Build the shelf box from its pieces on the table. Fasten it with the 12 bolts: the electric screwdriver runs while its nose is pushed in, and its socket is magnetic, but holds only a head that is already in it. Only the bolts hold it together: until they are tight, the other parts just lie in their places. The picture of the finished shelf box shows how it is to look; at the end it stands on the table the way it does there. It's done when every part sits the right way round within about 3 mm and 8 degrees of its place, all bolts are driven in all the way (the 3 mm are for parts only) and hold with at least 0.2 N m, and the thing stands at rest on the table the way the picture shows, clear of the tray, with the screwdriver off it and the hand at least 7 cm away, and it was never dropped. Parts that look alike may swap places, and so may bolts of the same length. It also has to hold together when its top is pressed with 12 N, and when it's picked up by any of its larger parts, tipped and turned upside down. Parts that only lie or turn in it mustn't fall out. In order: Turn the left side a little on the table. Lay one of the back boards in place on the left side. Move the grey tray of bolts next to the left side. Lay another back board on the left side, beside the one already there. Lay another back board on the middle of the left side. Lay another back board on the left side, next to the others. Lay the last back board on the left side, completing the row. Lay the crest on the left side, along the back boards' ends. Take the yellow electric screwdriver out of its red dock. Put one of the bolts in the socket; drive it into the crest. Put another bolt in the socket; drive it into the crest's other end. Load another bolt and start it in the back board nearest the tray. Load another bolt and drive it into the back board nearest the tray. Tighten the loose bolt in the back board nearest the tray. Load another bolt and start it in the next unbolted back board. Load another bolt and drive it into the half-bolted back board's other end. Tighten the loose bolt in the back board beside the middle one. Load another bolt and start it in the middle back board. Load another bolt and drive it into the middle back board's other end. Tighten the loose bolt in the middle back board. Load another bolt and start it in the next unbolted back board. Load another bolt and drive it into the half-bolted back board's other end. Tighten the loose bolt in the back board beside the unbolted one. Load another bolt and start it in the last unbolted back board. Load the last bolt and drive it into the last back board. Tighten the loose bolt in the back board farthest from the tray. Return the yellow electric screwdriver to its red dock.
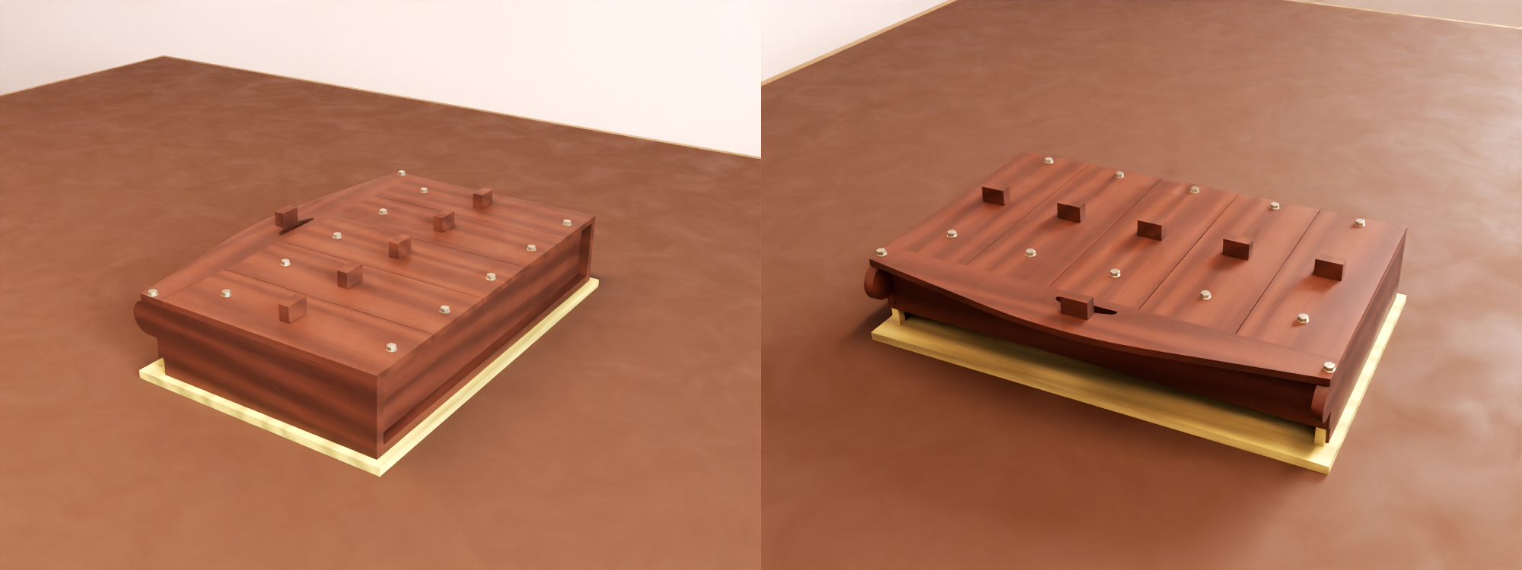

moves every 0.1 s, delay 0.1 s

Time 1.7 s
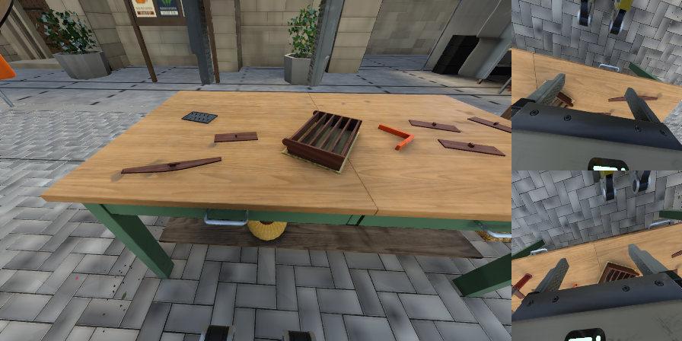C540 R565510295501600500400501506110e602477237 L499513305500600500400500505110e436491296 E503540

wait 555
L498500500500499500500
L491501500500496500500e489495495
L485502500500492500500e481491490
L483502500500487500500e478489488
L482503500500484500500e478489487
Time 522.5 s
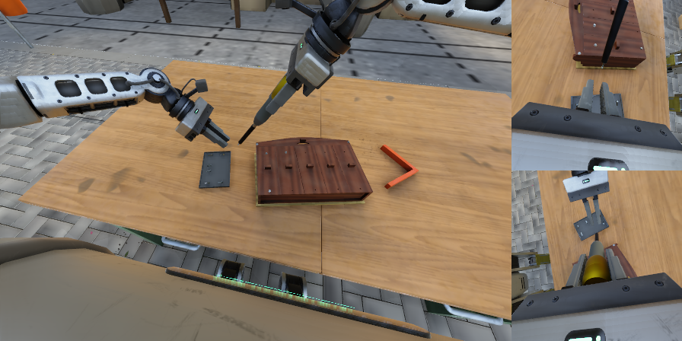C555 R508555331451587510520500598034e593512284 L476593340567573486482498402014e391535298 E511555

R526494458495500476500 L477520488500492526500
R525500457495500476500e495470491 L477523489501492528500
R525505457495500477500 L477523490501491528500
R520509465496500482500 L478523491502491526500
R513512478497500488500 L479523492503491524500
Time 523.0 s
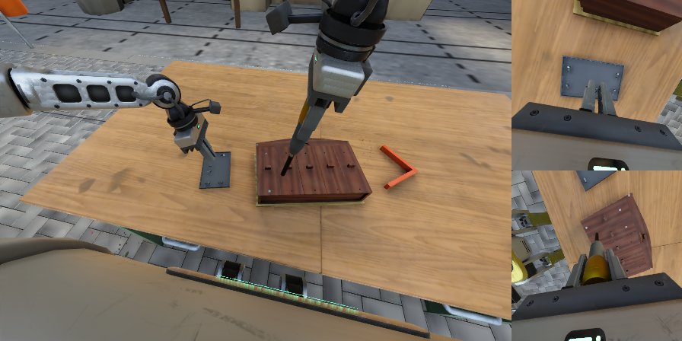C555 R521555309492600502520500598034e592497279 L463605334526597495500494400007e392529299 E511555

R507510490498500493500 L483519494503493519500
R503505497 L490515497502495513500
L495510498501497507500
L498504499501499503500
hold
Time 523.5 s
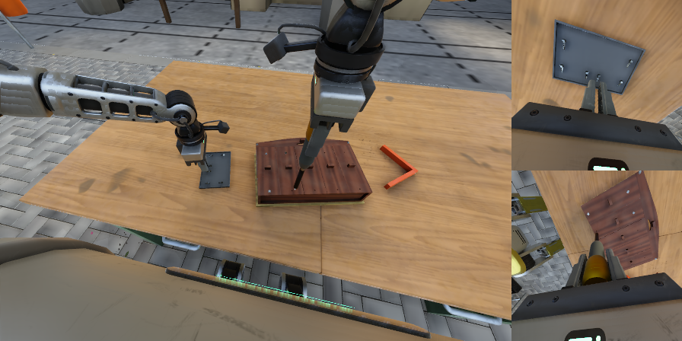C555 R524559305500600500520500598034e591496279 L457613332500600500511500401007e397529304 E511555

L500500500
hold
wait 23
L500500500500500500493
R497502500
R495505500 L500501500
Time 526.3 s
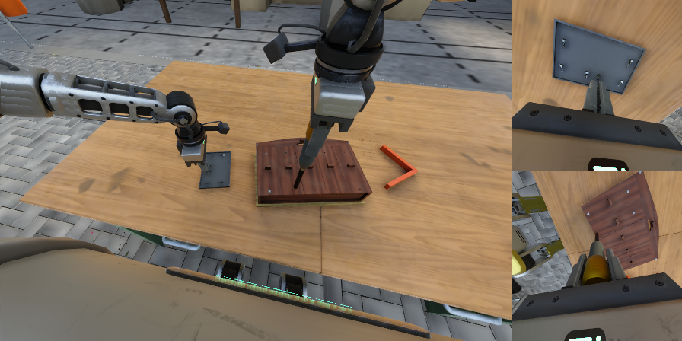C555 R524559305500600500520500598034e591496279 L457613332500600500510500401000e397529304 E511555

R496506501500500499500 L500502500
R499505501 L500502500500500500509
R500504500 L500502500
R501504499 L500503499
R501505499 L499506499
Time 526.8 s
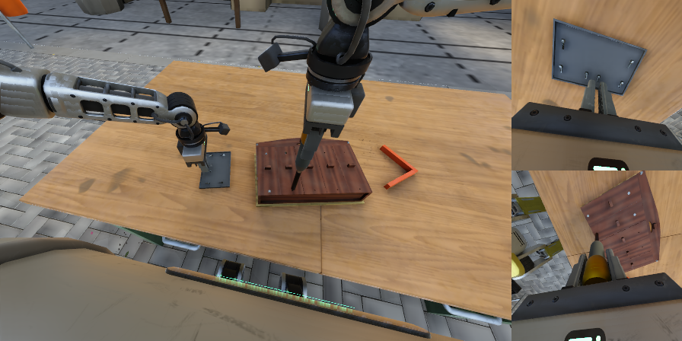C555 R523561305501600500520500598034e589497281 L457614332500600500510500401008e398529304 E511555

R501506500 L499509499
R501505500 L500509500
L500507500
L500504500
L499502500
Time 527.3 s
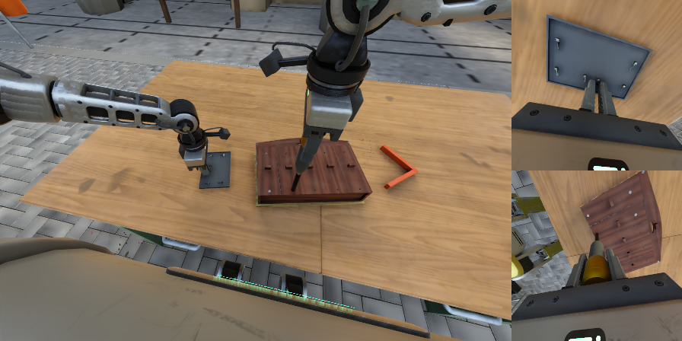C555 R523563305500600500520500598034e590497281 L457618332500600500510500401008e398531304 E511555

R500501500
L500500500
L500500500500500500503
L500500500500500500503
L500500500500500500503
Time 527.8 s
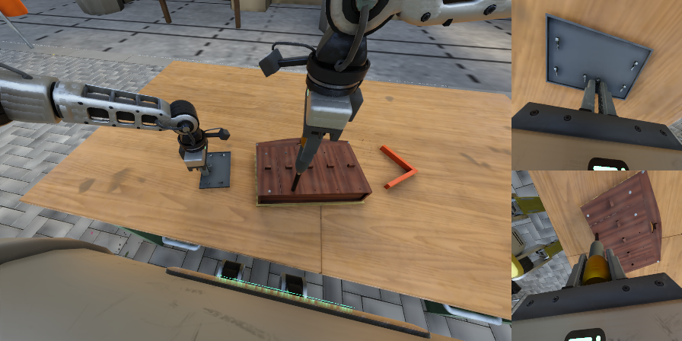C555 R523563305501600500520500598034e590497281 L457618332500600500510500401011e398531305 E511555

L500500500500500500496
hold
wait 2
L502500500
L503500501
L503500501
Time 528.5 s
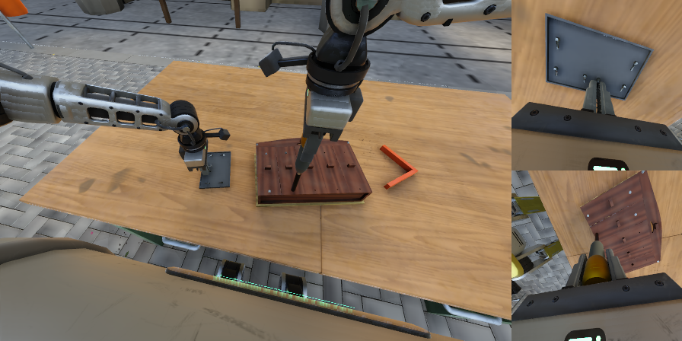C555 R523563305501600500520500598034e590497281 L457618332500600500510500401004e398531305 E511555

L502500500
Le503497502
L500501500
hold
L500501500
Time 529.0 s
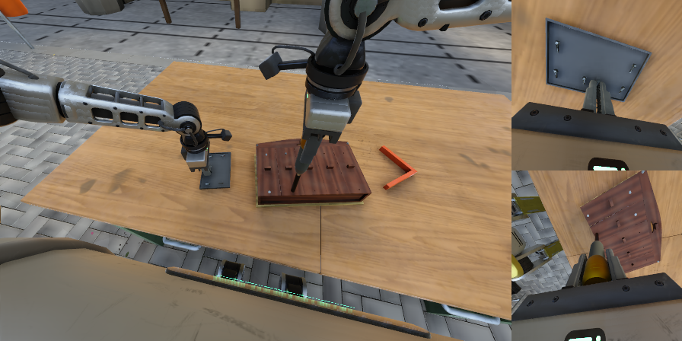C555 R523564305501600500520500598034e590498281 L458619332500600500510500401004e399532305 E511555

L500501500500500500495
hold
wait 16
R500499500
R500498501
R499498501
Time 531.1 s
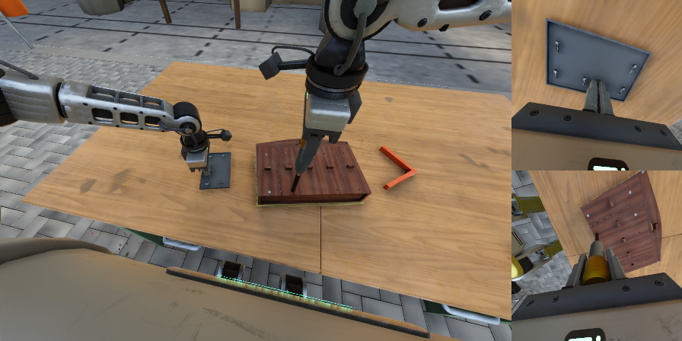C555 R523564305501600500520500598034e590498281 L458619332500600501510501401002e399532305 E511555

hold
R499499500
hold
hold
R500500499
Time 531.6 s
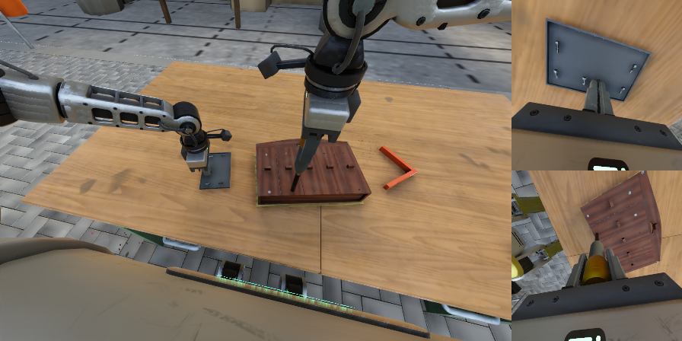C555 R523564305501600500520500598034e589498281 L458619332500600501510501401002e399532305 E511555

hold
R501500500
hold
R500500501
R499500500
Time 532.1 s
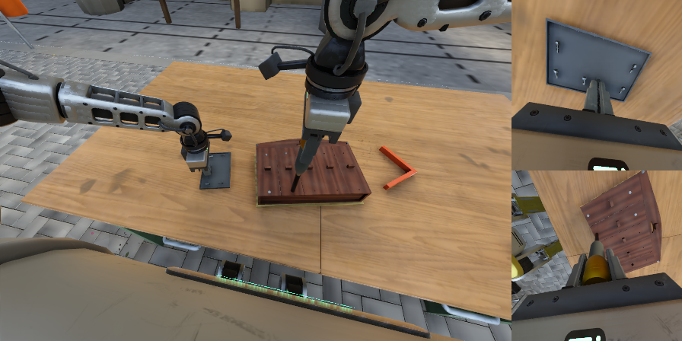C555 R523564305501600500520500598034e590498281 L458619332500600501510501401002e399532305 E511555

hold
R500501500
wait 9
R500500500
R500499500
R499498500
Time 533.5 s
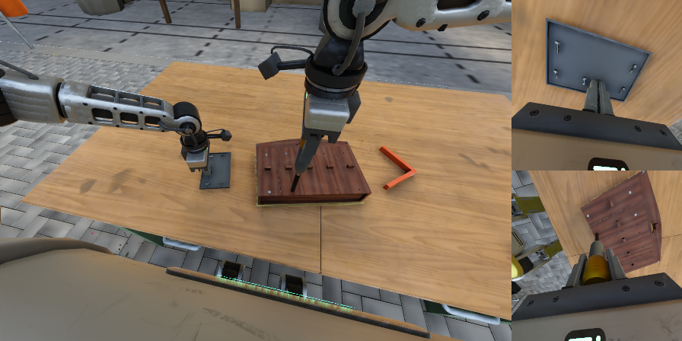C555 R523564305501600500520500598034e589498281 L458619332500600501510501401002e399532305 E511555

R499498501
R499499501
R500500501
R500500500
hold
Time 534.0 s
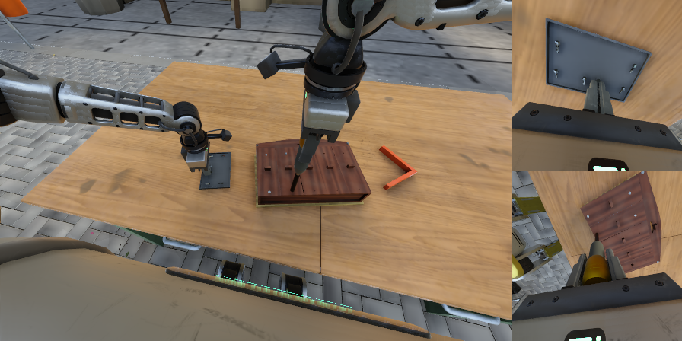C555 R522564305501600500520500598034e589498281 L458619332500600501510501401002e399532305 E511555

R500500499
hold
hold
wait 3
R500500501
hold
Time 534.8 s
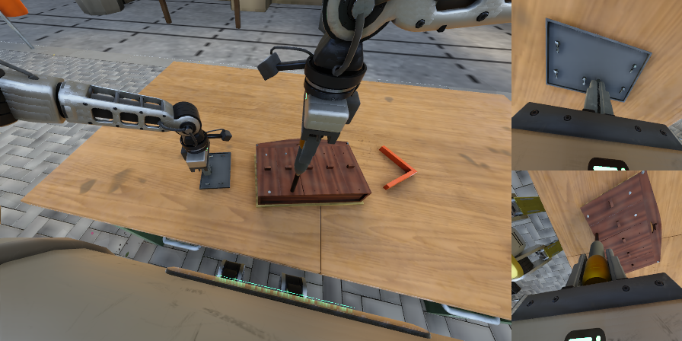C555 R523564305501600500520500598034e589498281 L458619332500600501510501401002e399532305 E511555

R500500500
hold
hold
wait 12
R499502500
R499504500
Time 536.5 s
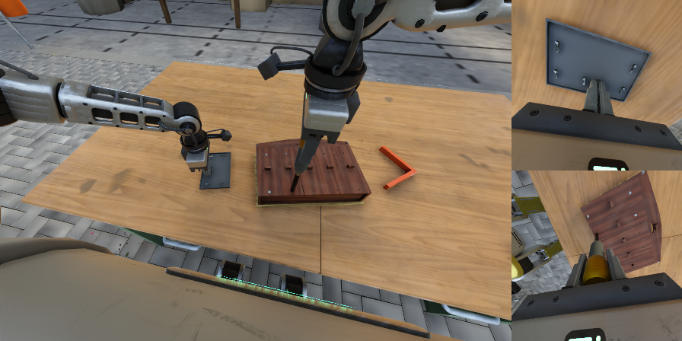C555 R523564305501600500520500598034e589498281 L458619332500600501510501401002e399532305 E511555

R500505500
hold
hold
hold
hold
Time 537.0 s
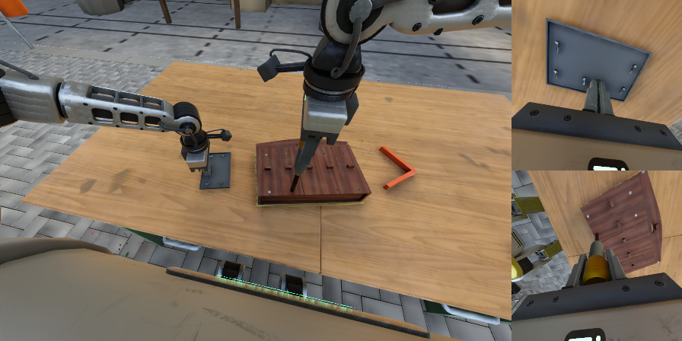C555 R522565305501600500520500598034e589498282 L458619332500600501510501401002e399532305 E511555

R500504500e502507502
R500505500 L500499500
R500505500 L501492500499501499500
R500505500 L504484501499502496500
R500505500 L511479502498504488500
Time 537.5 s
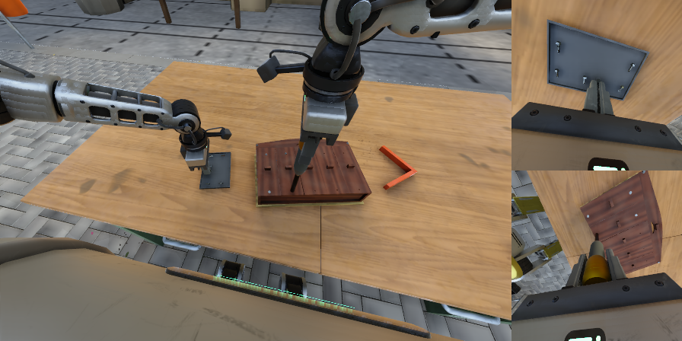C555 R522565305501600500520500598034e589500282 L458617332501600500509500400002e399531305 E511555

R500505500 L518478504496507480500
R500505500 L523478508497509475500
L526478509498509473500
R500506500 L526478510498509473500
L525479511499509473500
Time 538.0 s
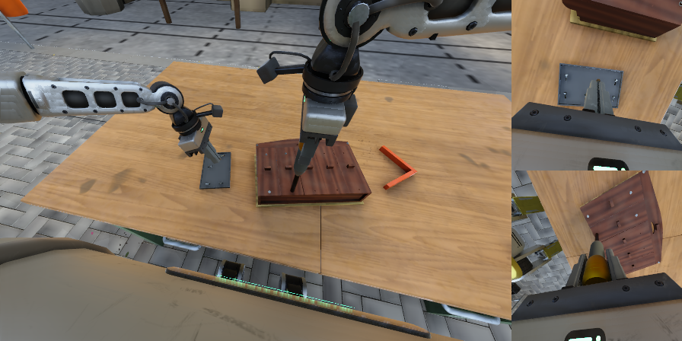C555 R522565305501600500520500598034e589500282 L469605335540591492494494400002e393531300 E511555

L523481511500507474500
L519484510501506477500
L514490508501504484500
L510495505501502491500
L505498503500501496500
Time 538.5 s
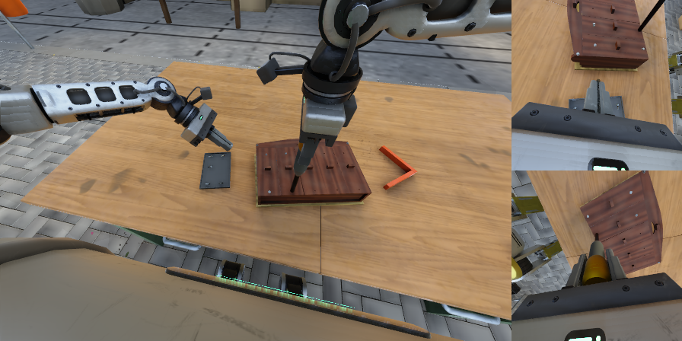C555 R522566305501600500520500598034e589500282 L480596340571569486481499402002e392538298 E511555

hold
R500506500
hold
hold
hold
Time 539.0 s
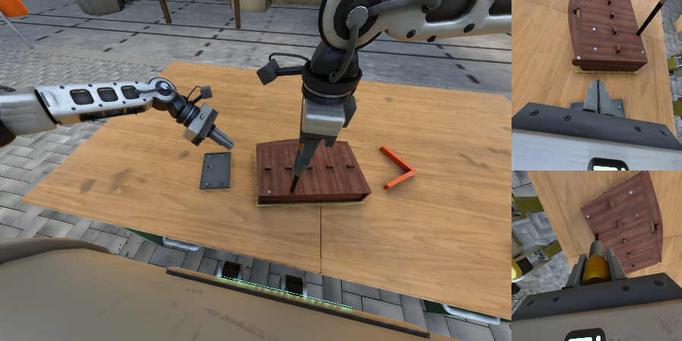C555 R522566305501600500520500598034e589500283 L480596341572568485480499402002e393539299 E511555

hold
hold
hold
hold
R500505500
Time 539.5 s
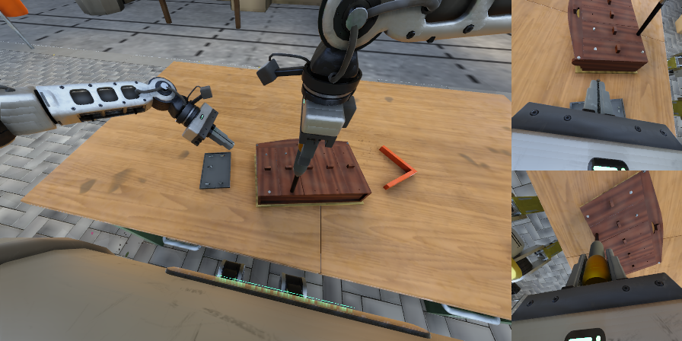C555 R522566305501600500520500598034e589500283 L480596341572568485480499402002e393539299 E511555

R500506500
hold
hold
hold
hold
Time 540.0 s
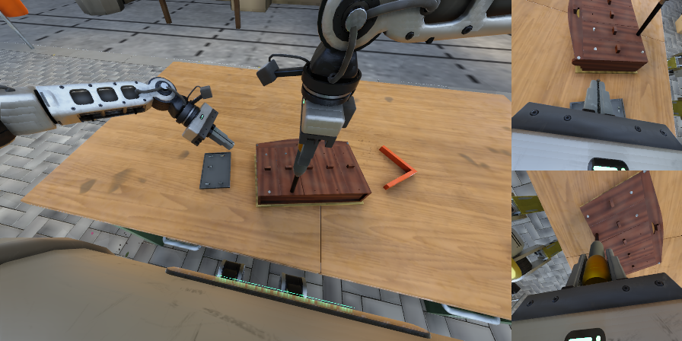C555 R522566305501600500519500598034e589500283 L480596341572568485480500402002e393539299 E511555

hold
hold
hold
hold
hold
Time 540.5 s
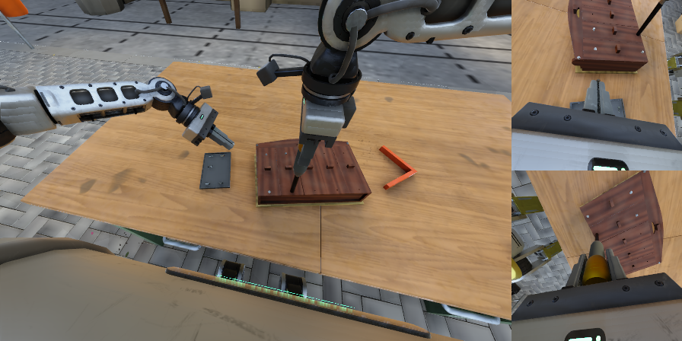C555 R522566305501600500520500598034e589500283 L480596341572568485480499402002e393539299 E511555

hold
hold
hold
hold
hold
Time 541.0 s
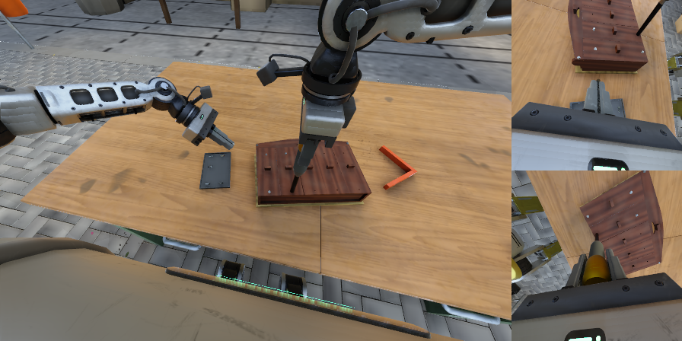C555 R522566305501600500520500598034e589500283 L480596341572568485480499402002e393539299 E511555

hold
hold
hold
hold
hold
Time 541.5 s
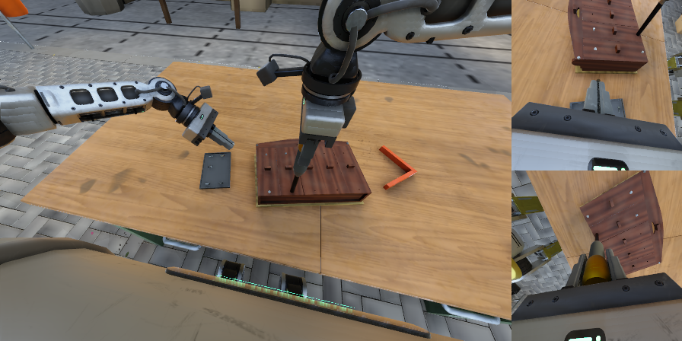C555 R522566305501600500520500598034e589500283 L480596341572568485480499402002e393539299 E511555

hold
R500504500500499501500
R500501500500497501500
R499497500500495501500
R499492500
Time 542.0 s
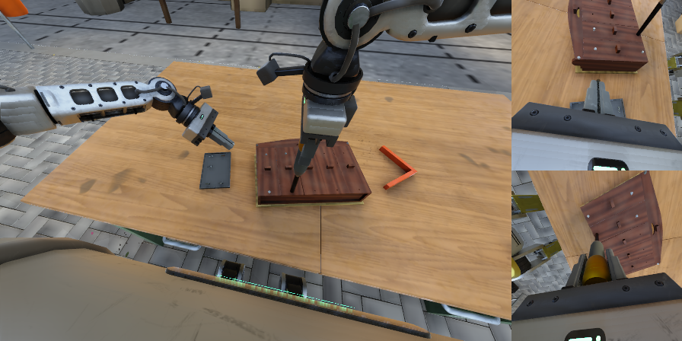C555 R522566305501600500518500598034e589500282 L480596341572568485480499402002e393539299 E511555

R499491500
R499491500
hold
hold
hold
hold
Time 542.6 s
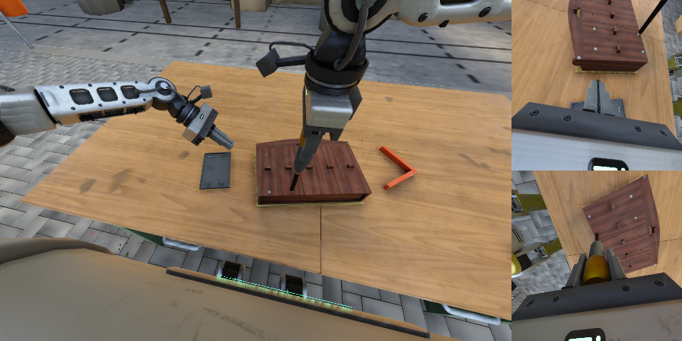C555 R522563305500600500516500599034e590499282 L480596340572568485480499402002e393539299 E511555

hold
R500499500
R500492503
R500484507
R501482519500501500500
R501485533
R502490543500502500500e484500509
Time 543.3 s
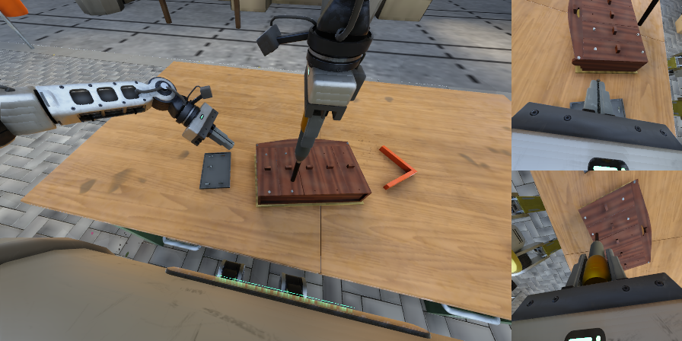C555 R523557311500600500516500599034e589498282 L480596341572568485480499402002e393539299 E511555

R502495547500502500500
R502500546501502500500
R502505543501502500500
R501509532
R500511519
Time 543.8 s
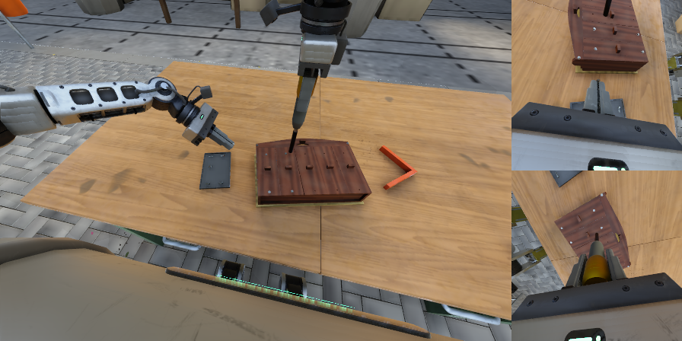C555 R524556335500600500520500598034e579501288 L480596340572568485480499402002e393539299 E511555

R500508508 L500500499
R500503502500501499500
hold
R500499500500500500500
hold
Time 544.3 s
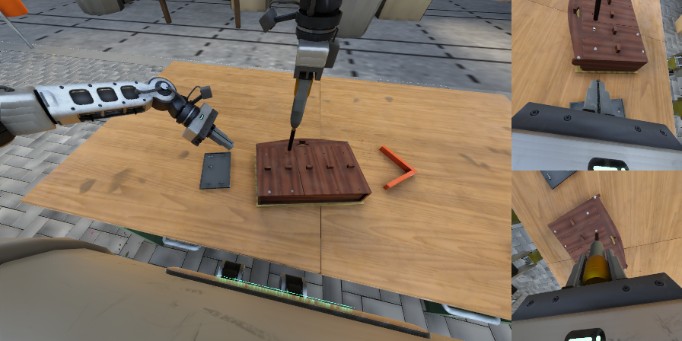C555 R524560338501600500521500598034e576504290 L480596340572568485480499402002e393539299 E511555

hold
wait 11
R499501500
R497504500
R496506500
R495507500
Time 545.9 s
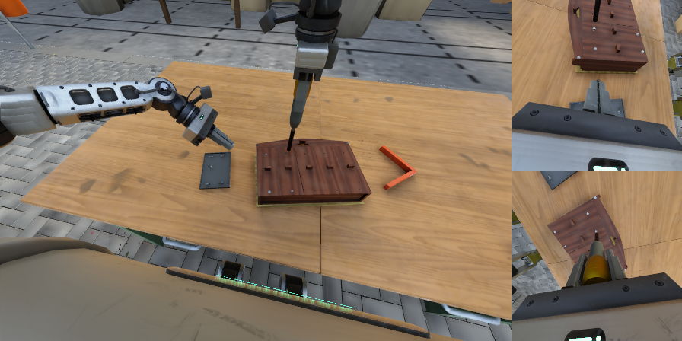C555 R523560338501600500520500598034e576504290 L480596340572568485480499402002e393539299 E511555

R496506499
R498504499
R500503500
R501502501
R500501501
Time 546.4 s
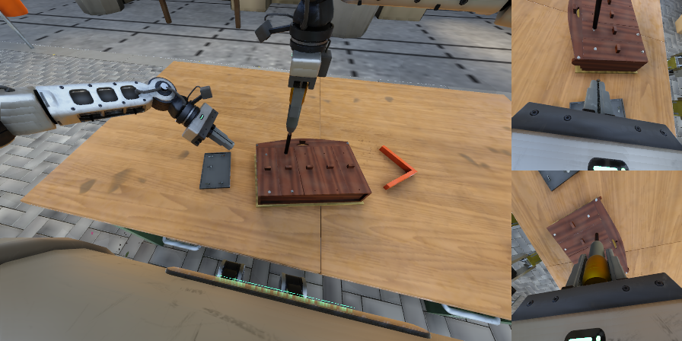C555 R522564338501600500520500598034e575505291 L480596340572568485480499402002e393539299 E511555

R498501500
hold
R499501498
R501501498
hold
